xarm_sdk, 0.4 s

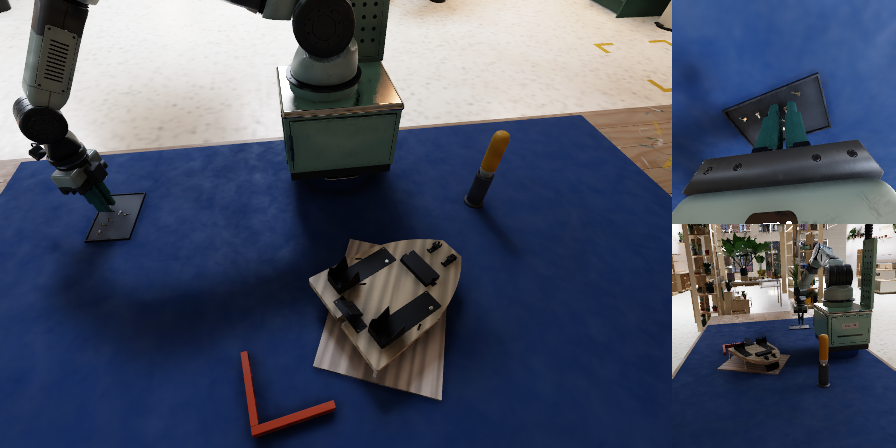R 84 -556 31, 1 6 -100, -97 26 0, 11. Camera 740 -129 633, -65 12 -75, 16 99 2
arm.set_servo_cartesian([83.8, -556.3, 31.1, 179.9, 3.3, -105.1])
arm.set_gripper_position(101)

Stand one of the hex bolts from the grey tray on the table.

arm.set_servo_cartesian([82.7, -555.6, 17.3, 179.9, 3.3, -105.2])
